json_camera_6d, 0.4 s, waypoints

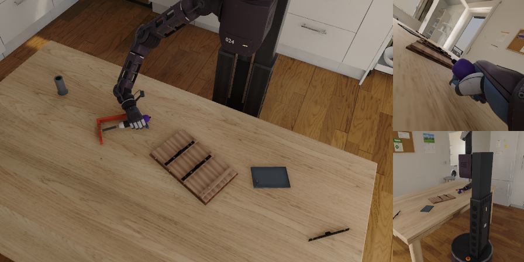R -228 -3 1520, 34 86 39, 32 29 -90, 0, tips 30 51 88, 16 29 64, 5 27 62, -7 23 58, -18 24 54. Base. Camera 1208, 6 -62 -79
{"arm": {"position": [-0.228, -0.003, 1.520], "rotation": [0.888, -0.427, 0.172, 0.315, 0.293, -0.903], "gripper": 0.000, "thumb": [0.030, 0.051, 0.088], "index": [0.016, 0.029, 0.064], "middle": [0.005, 0.027, 0.062], "ring": [-0.007, 0.023, 0.058], "little": [-0.018, 0.024, 0.054]}, "base": [0.000, 0.000, 0.000]}

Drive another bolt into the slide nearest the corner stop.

{"arm": {"position": [-0.228, -0.005, 1.520], "rotation": [0.889, -0.423, 0.177, 0.319, 0.293, -0.901], "gripper": 0.000, "thumb": [0.028, 0.061, 0.082], "index": [0.016, 0.038, 0.042], "middle": [0.005, 0.039, 0.047], "ring": [-0.009, 0.034, 0.043], "little": [-0.017, 0.033, 0.040]}, "base": [0.000, 0.000, 0.000]}
